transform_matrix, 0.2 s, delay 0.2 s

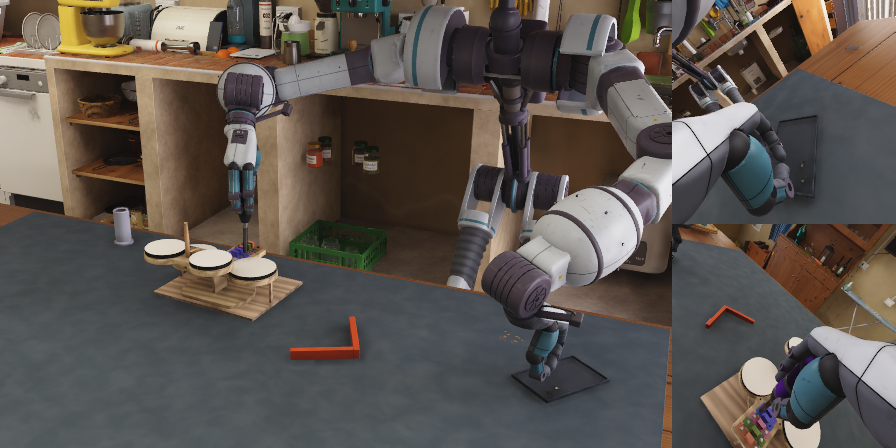R 643 -417 957, 0 1 -100, 94 34 1, 25, tips 22 36 153, 33 80 154, 9 82 154. L 770 281 789, -2 4 -100, 99 -11 -3, 0, tips 24 -45 133, 27 -72 135, 9 -54 93. Base. Camera 2017 472 1547, -84 -41 -37, -44 90 0
right matrix: -0.341 0.940 0.004 0.643 0.940 0.341 0.005 -0.417 0.004 0.006 -1.000 0.957; gripper: 0.025; thumb: 0.022 0.036 0.153; index: 0.033 0.080 0.154; middle: 0.009 0.082 0.154
left matrix: 0.112 0.993 -0.024 0.770 0.993 -0.111 0.035 0.281 0.032 -0.028 -0.999 0.789; gripper: 0.000; thumb: 0.024 -0.045 0.133; index: 0.027 -0.072 0.135; middle: 0.009 -0.054 0.093
base: 0.000 0.000 0.000

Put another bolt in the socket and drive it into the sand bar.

right matrix: -0.341 0.940 0.004 0.642 0.940 0.341 0.006 -0.415 0.004 0.006 -1.000 0.958; gripper: 0.010; thumb: 0.023 0.063 0.144; index: 0.032 0.070 0.151; middle: 0.009 0.066 0.148
